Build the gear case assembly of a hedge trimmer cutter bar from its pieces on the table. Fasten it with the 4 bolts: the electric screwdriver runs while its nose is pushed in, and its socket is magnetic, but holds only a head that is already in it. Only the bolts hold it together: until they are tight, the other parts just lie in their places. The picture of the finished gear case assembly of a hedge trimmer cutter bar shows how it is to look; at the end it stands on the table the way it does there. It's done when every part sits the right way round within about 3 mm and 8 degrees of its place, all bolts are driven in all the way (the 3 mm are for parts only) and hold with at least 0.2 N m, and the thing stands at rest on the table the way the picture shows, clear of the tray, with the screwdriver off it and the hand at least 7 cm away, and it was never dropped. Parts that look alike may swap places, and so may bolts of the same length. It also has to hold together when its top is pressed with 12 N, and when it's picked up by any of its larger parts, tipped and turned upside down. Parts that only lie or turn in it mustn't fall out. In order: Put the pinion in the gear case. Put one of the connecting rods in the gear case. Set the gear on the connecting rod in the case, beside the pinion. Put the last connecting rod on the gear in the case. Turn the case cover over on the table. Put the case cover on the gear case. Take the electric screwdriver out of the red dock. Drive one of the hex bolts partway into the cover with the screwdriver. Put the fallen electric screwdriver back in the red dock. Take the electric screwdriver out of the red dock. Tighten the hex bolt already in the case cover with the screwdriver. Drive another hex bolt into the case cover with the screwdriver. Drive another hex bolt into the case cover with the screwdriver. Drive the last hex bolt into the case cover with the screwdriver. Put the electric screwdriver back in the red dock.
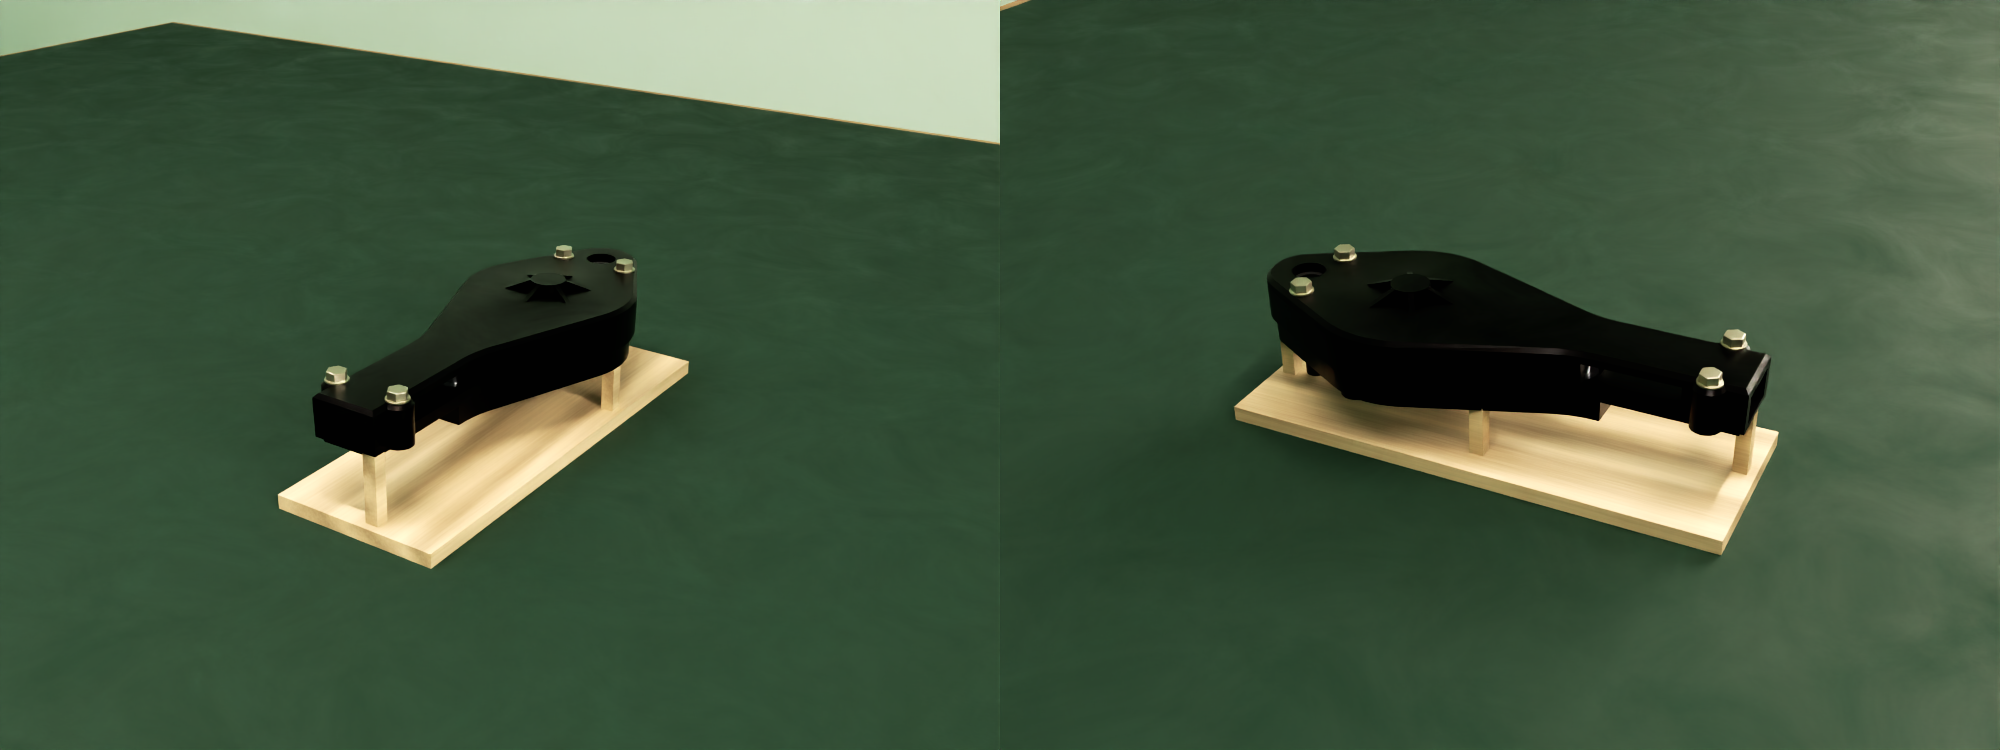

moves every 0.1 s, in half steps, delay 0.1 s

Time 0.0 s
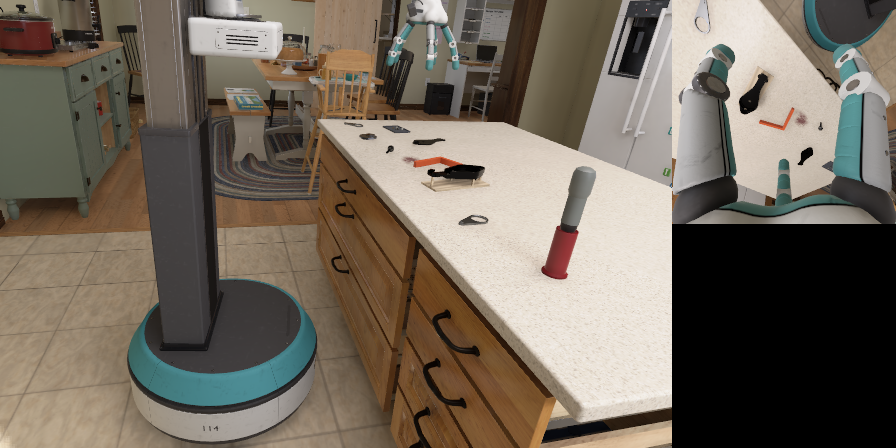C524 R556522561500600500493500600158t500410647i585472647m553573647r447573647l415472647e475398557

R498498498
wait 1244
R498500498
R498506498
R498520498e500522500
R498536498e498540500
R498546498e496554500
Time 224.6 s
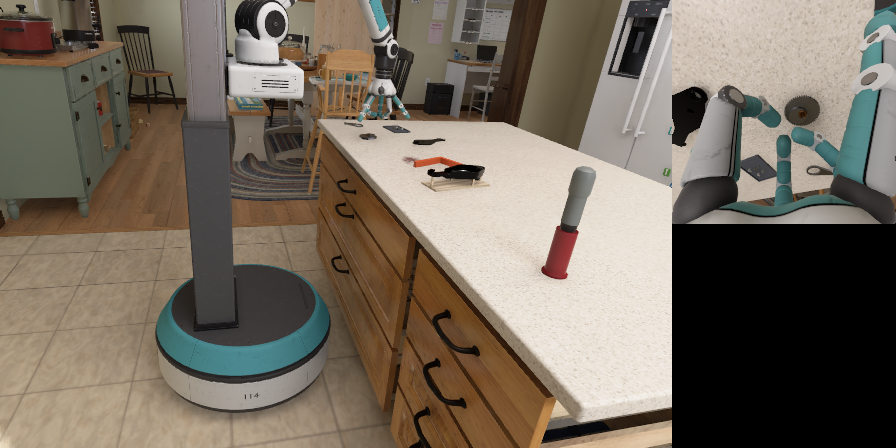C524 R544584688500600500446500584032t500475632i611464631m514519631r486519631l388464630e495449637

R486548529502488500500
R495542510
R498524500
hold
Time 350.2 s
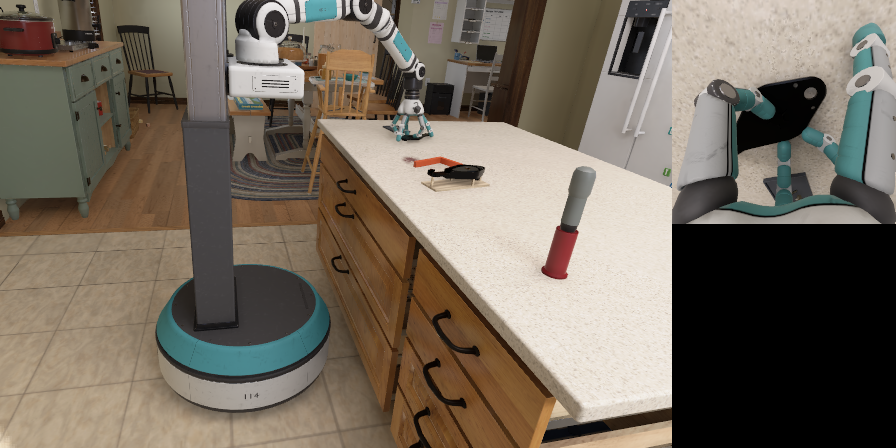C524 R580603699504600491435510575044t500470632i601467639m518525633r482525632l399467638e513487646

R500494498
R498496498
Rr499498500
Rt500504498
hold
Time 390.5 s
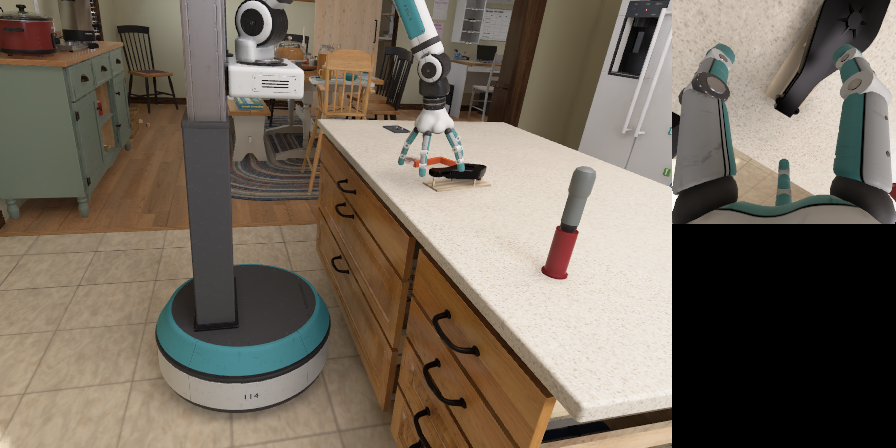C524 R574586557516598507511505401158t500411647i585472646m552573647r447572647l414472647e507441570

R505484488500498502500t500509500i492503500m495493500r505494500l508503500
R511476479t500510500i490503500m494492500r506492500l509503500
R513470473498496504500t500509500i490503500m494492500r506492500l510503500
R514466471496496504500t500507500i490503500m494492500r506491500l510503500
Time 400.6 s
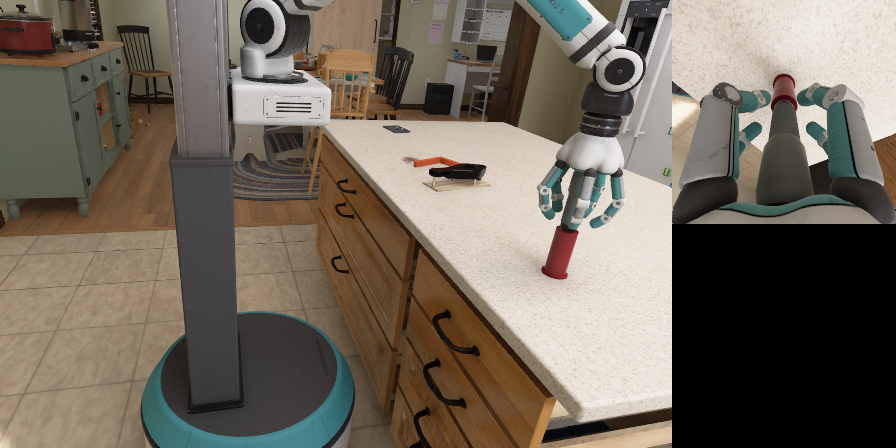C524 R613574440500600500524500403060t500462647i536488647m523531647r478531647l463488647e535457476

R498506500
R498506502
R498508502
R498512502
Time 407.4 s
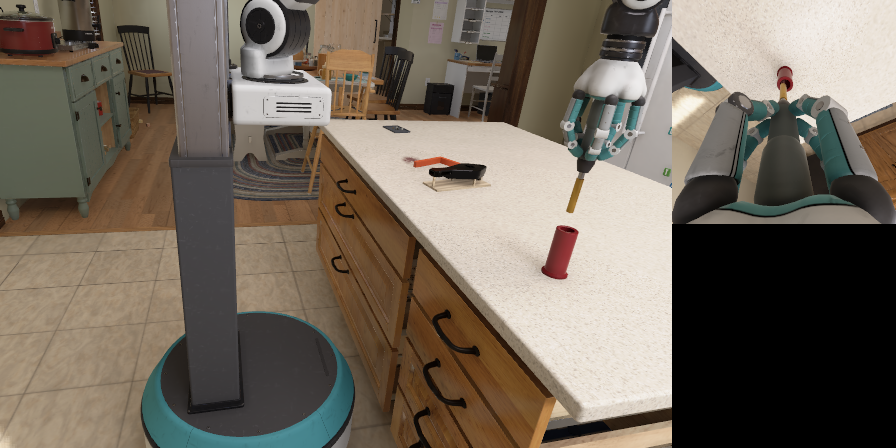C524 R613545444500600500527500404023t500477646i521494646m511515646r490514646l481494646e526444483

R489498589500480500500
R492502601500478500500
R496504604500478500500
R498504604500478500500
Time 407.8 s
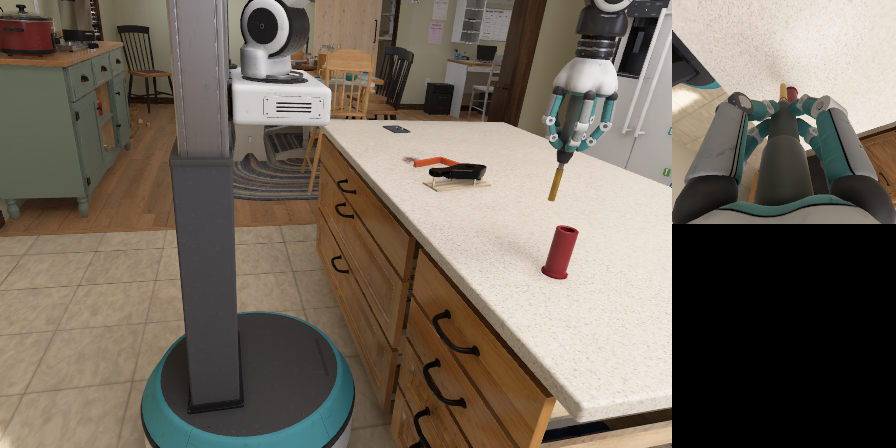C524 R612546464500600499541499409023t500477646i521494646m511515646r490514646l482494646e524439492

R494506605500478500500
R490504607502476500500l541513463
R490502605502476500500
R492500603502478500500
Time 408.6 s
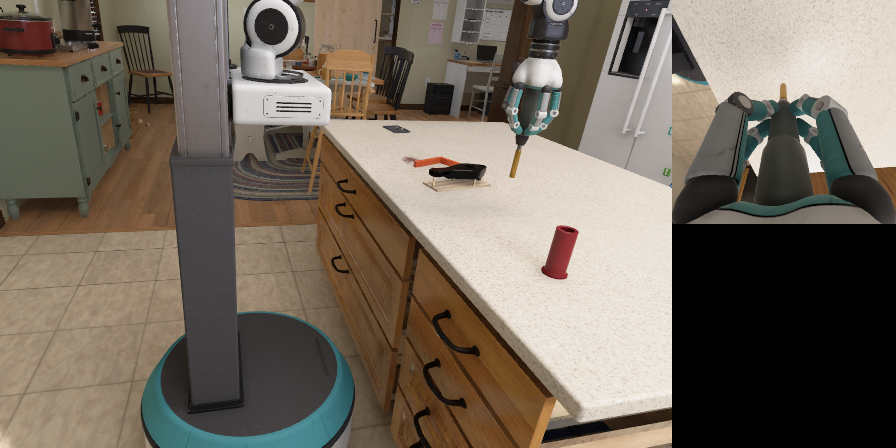C524 R610549510500600499570499428023t500477646i521494646m511515646r490514646l482494646e522435510

R496502606502476500500
R496500604502478500500r524468465
R496500602502478500500
R494498601502476500500
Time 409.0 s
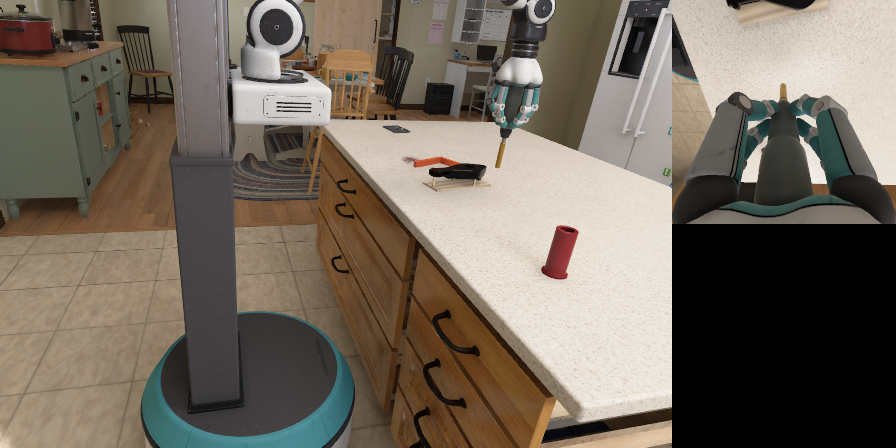C524 R609551533500600499581499441023t500477646i521494646m511515646r490514646l482494646e523437519

R492500603502476500500
R490504605502478500500
R492504605502478500500
R492504603500478500500
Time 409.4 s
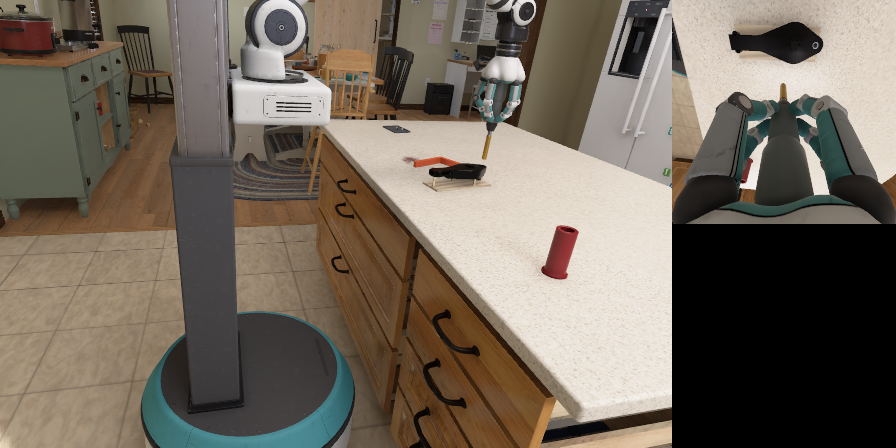C524 R608552557500600500590500457023t500477646i521494646m511514646r490514646l482494646e524440528

R492504601500478500500
R492502601502478500500
R492502601502476500500
R494504603502476500500
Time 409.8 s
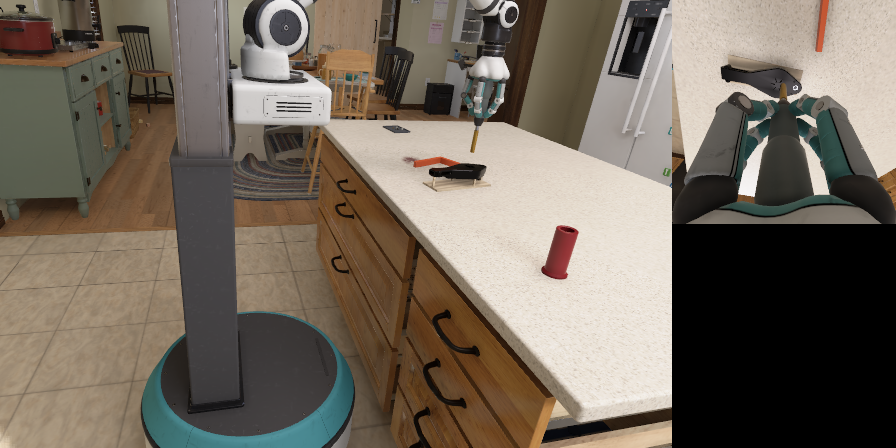C524 R606554580500600499596500473023t500477646i521494646m511514646r490514646l482494646e526446539

R496506602502478500500
R496506600502478500500
R495504598502476500500
R495504594502478498500
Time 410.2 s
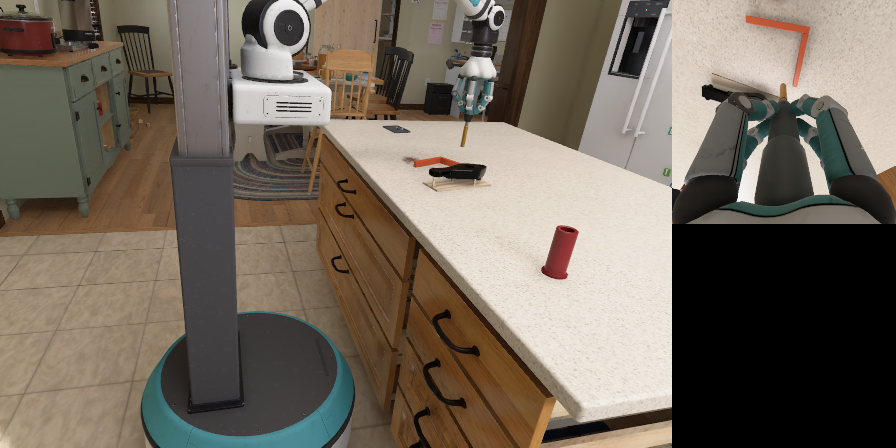C524 R606556603500600500600500490023t500477646i521494646m511514646r490514646l482494646e528456550

R495502588502480498500
R494500578502482500500
R495500554502488500500
R496500530502494500500
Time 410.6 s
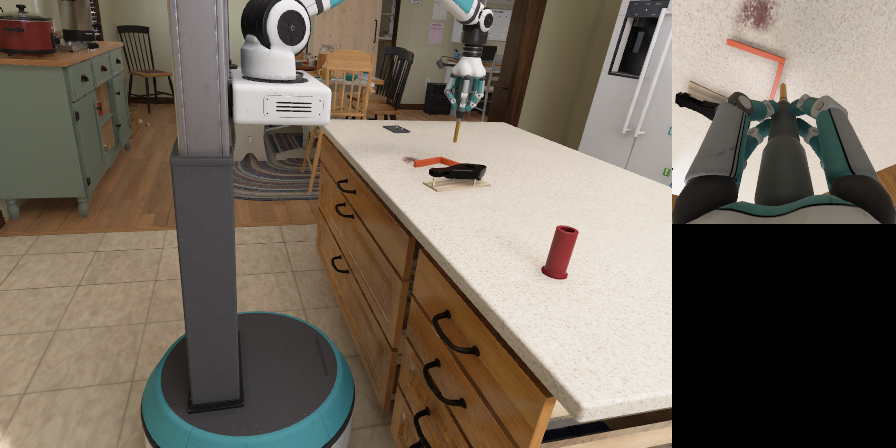C524 R605557622500600500600500505023t500477646i521494646m511514646r490514646l482494646e529467559

R499496512
R498496502500498500500t501529481
Rt501529481
Rt501529481
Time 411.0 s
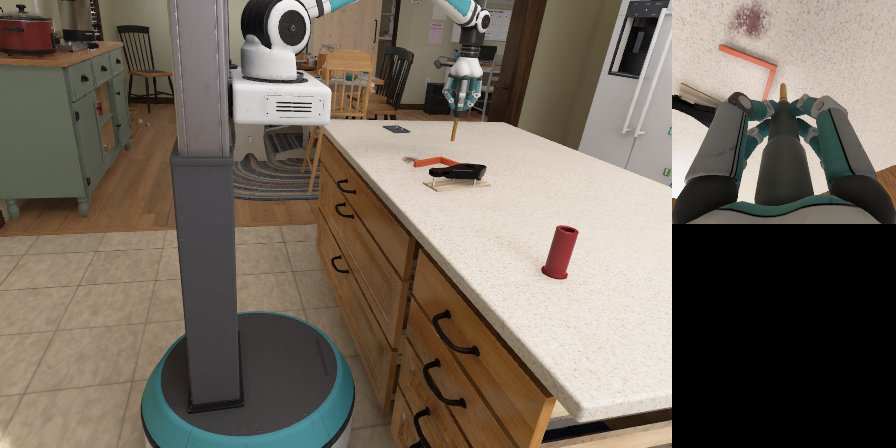C524 R605558625500600500600500507023t500477646i521494646m511514646r490514646l482494646e529469560

Rt501529481
Rt501529481 B500501500
R498494496t501529481 B500505500
Rt501529481 B500511500
Rt501529481 B500519500
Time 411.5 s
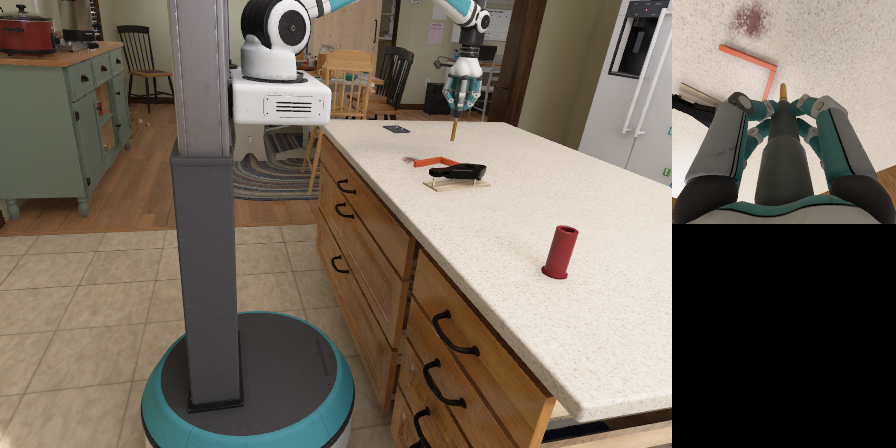C524 R605557625500600500600500507023t500477646i521494646m511514646r490514646l482494646e529469562

Rt501529481 B500526500
Rt501529481 B500533500
Rt501529481i458512463 B500539501
Rt501529481 B499545501
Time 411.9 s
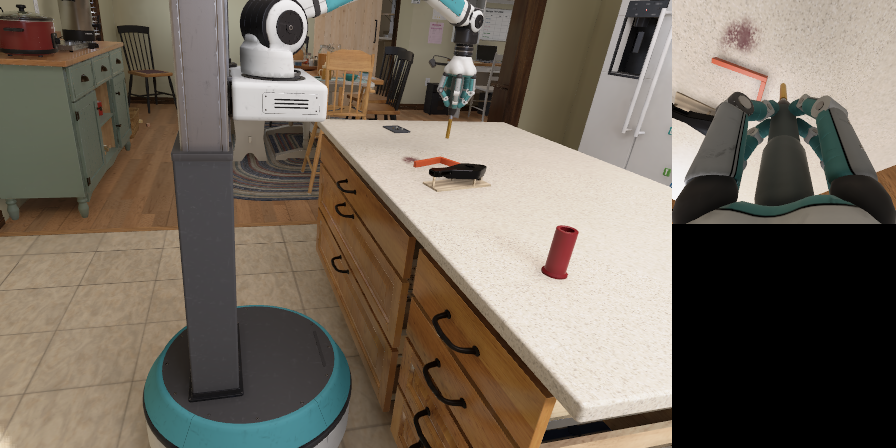C524 R601557638500600500600500507023t500477646i521494646m511514646r490514646l482494646e525469576

Rt501529481 B499550501
Rt501529481 B500554500
Rt501529481 B500558500
Rt501529481 B500561501
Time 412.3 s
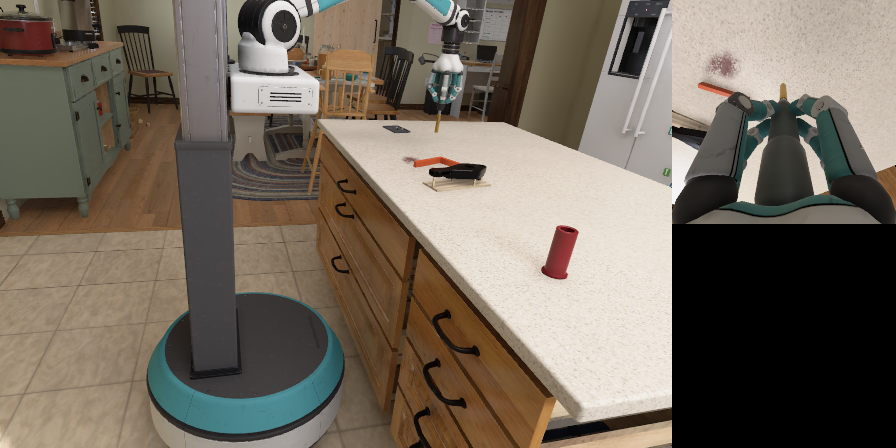C524 R596557660500600500600500507023t500477646i521494646m511514646r490514646l482494646e520469598

Rt501529481 B500562501
Rt501529481r523468466 B499563501
Rt501529481 B499564501
Rt501529481l542513462 B500564500
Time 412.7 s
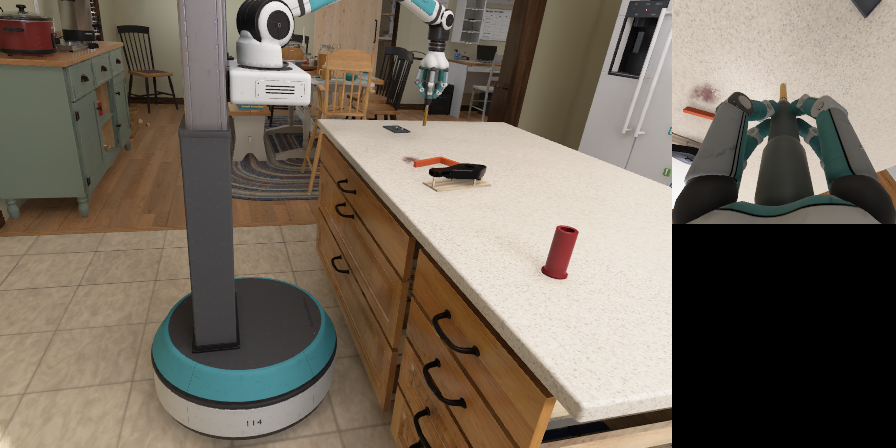C524 R589557687500600500600500507023t500477646i521494646m511514646r490513646l482494646e513469625

Rt501529481 B500563500
Rt501529481 B499561501
Rt501529481 B499557501
Rt501529481 B500553501
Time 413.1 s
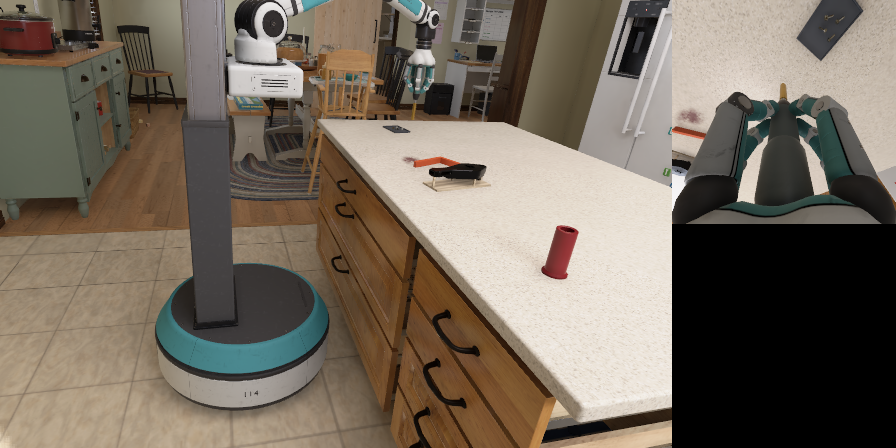C524 R582558714500600500600500508023t500477646i521494646m511514646r490513646l482494646e506469651

Rt501529481 B500549500
Rt501529481r524469466 B500544500
Rt501529481 B500539501
Rt501529481 B500532501
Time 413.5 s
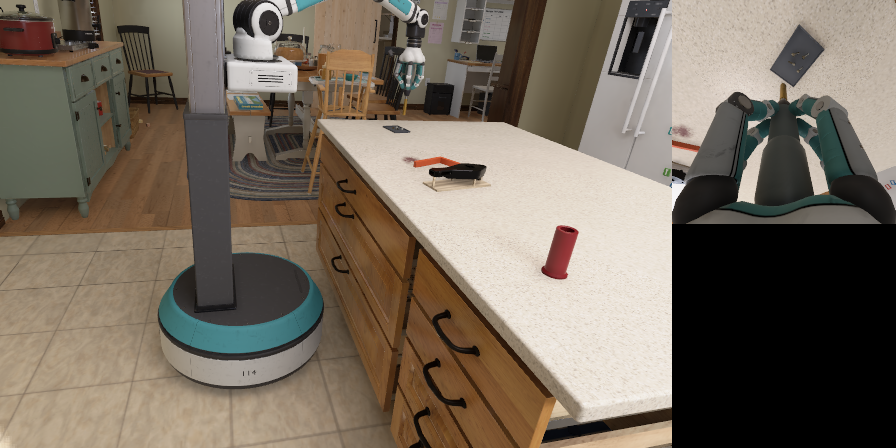C524 R577558734500600500600500508023t500477646i521494646m511514646r490514646l482494646e501469671

Rt501529481 B500525500
Rt501528481 B500518500
Rt501528481 B500511500
Rt501528481
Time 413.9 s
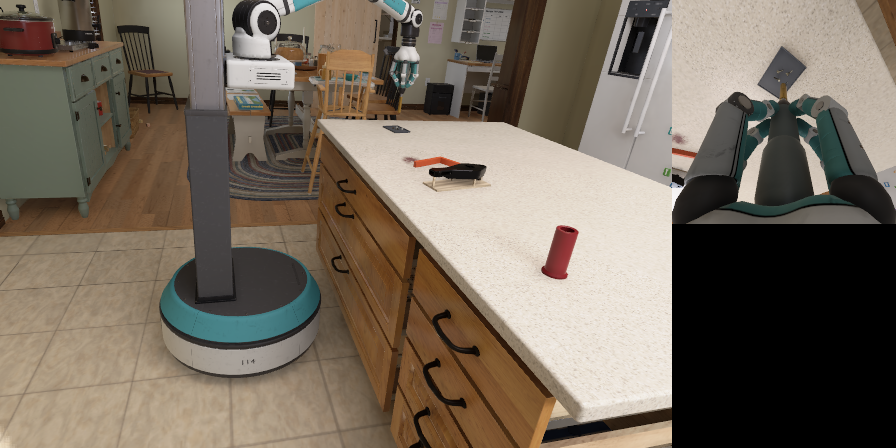C524 R574557744500600500600500508023t500477646i521494646m511514646r490514646l482494646e499469679

Rt501528481
Rt501528482
Rt501528482
Rt501528482
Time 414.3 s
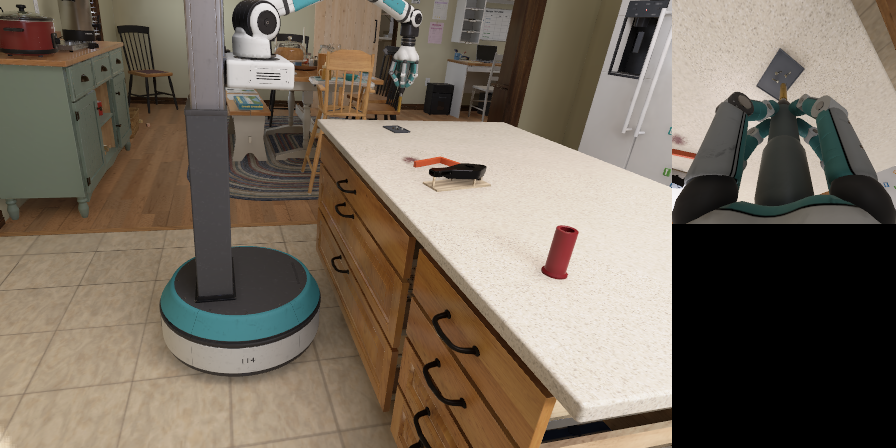C524 R574557744500600500600500508023t500477646i521494646m511514646r490514646l482494646e499469679

Rt501528482
Rt501528482
Rt501528482
Rt501528482
Rt501528482
Rt501528482
Rt501528482
R500502496t501528482
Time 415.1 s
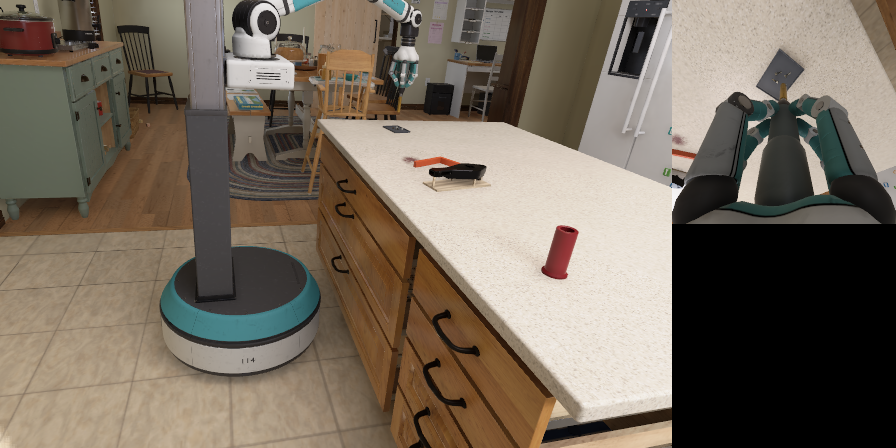C524 R574557744500600500600500508023t500477646i521494646m511514646r490514646l482494646e499469679

R500512498t501528482
R500528498t501528482
R502538500t501528482
R502534500t501528482
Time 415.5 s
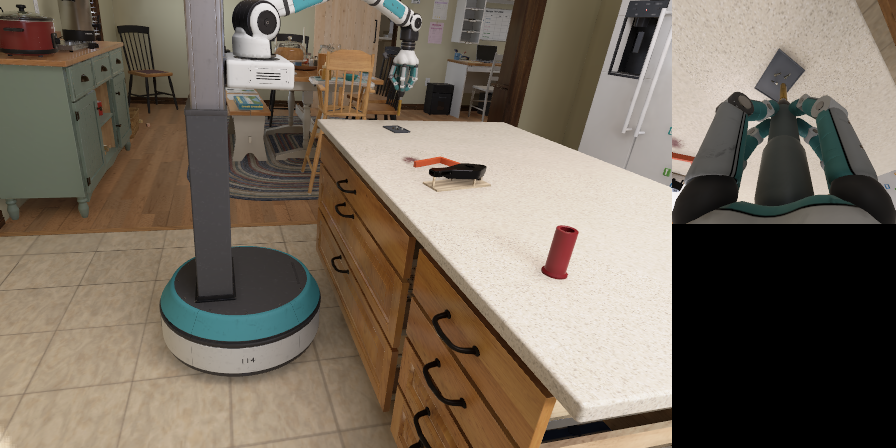C524 R575564744500600500600500508023t500477646i521494646m511514646r490514646l482494646e500473680

R502518498t501528482
R500506496t501528482
Rt501528482r523469467
Rt501528482
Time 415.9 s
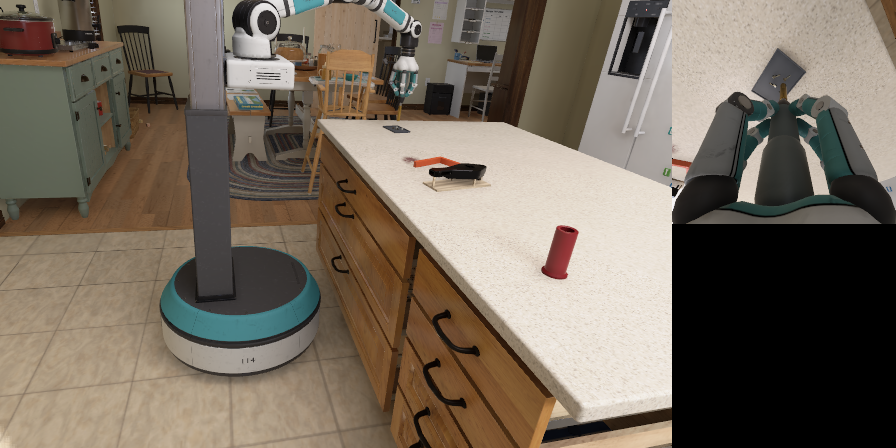C524 R575567744500600500600500508023t500477646i521493646m511514646r490514646l482494646e501474680

Rt501528482i457511462
Rt501528482
Rt501528482
Rt501528482
Rt501528482i457512462
Rt501528482
Rt501528482
Rt501528482
Rt501528482
Rt501528482
Rt501528482
Rt501528482
Rt501528482
Rt501528482
Rt501528482
Rt501528482
Rt501528482
Rt501528482
Rt501528482
Rt501528482
Rt501528482
Rt501528482
Rt501528482
Rt501528482
Rt501528482
Rt501528482
Rt501528482
Rt501528482i457512461l542514461
Rt501528482
Rt501528482
Rt501528482
Rt501528482
Rt501528482
Rt501528482r523469468
Rt501528482
Rt501528482
Rt501528482
Rt501528482
Rt502528482
Rt502528482
Rt502528482
Rt502528482l542513461
Rt502528482
R496502500502502500500t502528482
R494510502t502528482
R492516502t502528482
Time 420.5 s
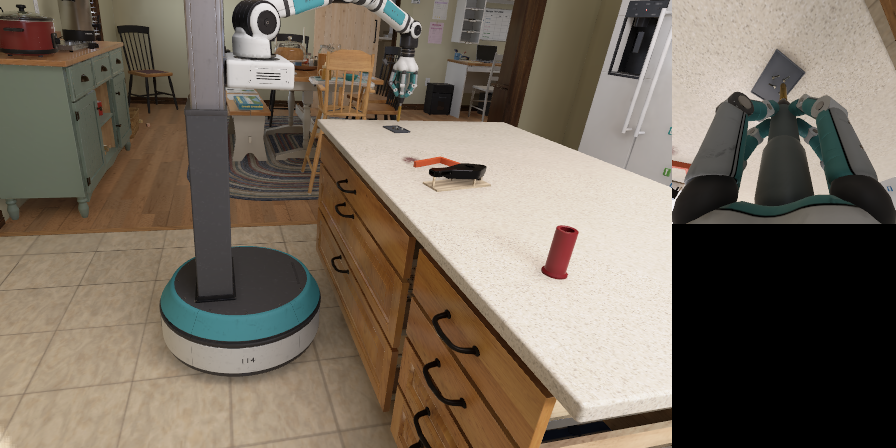C524 R575569745500600501600500507023t500477646i521494646m511514646r490514646l482494646e501475680

R494516502500500498500t502528482
R494514500t502528482
R496510498t502528482
R498506496t502528482
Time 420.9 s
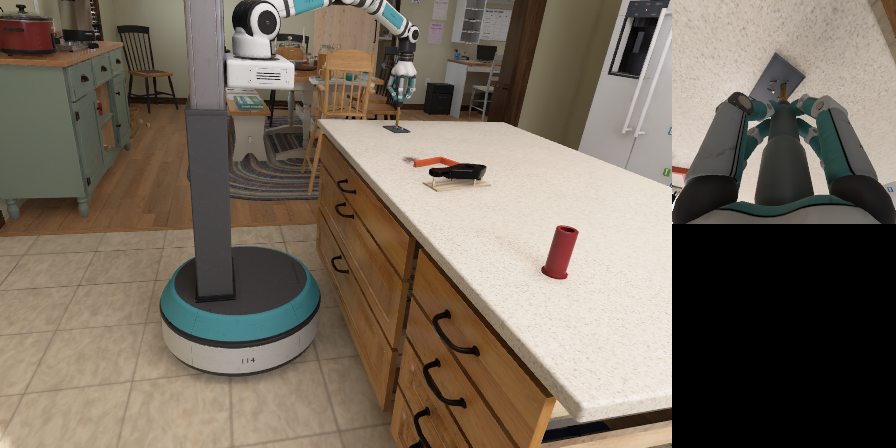C524 R574573746501600500600499507023t500477646i521494646m511514646r490514646l482494646e501476681

R500504496t502528482
R500502496t502528482
R498500498t502528482
R498498498502504500500t502528482
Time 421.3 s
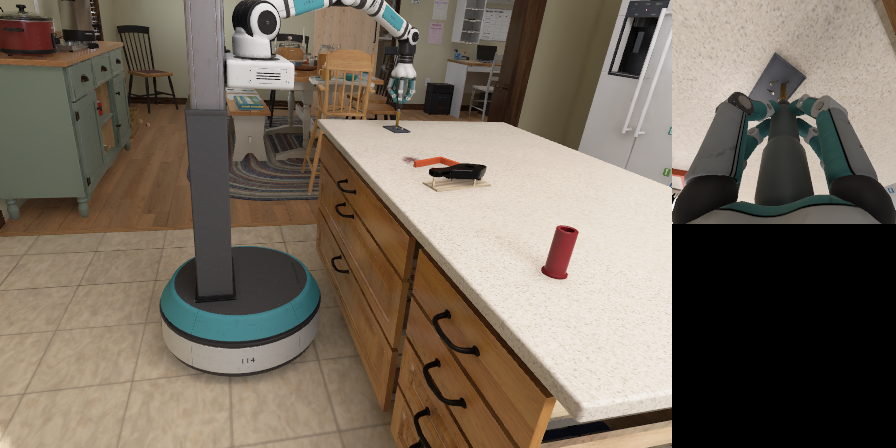C524 R574574746501600500600499507023t500477646i521494646m511514646r490514646l482494646e501477681

R498498498502512500500t502528482
R498498500500528500500t502528482
R496498502500548500500t502528482
R496498504500564500500t502528482
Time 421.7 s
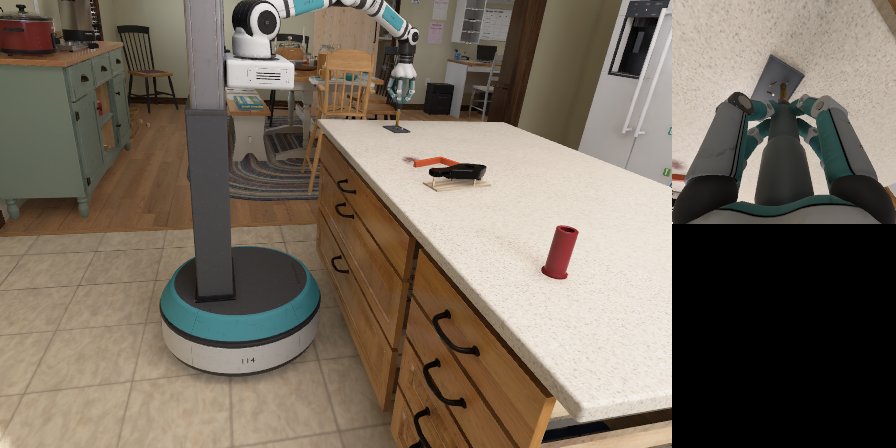C524 R574574746501600501599499486023t500477646i521494646m511514646r490514646l482494646e501477682

R496498504500572500500t502528482
R496498504500576500500t502528482
R496498504500578500500t502528482
R496498504500576498500t502528482
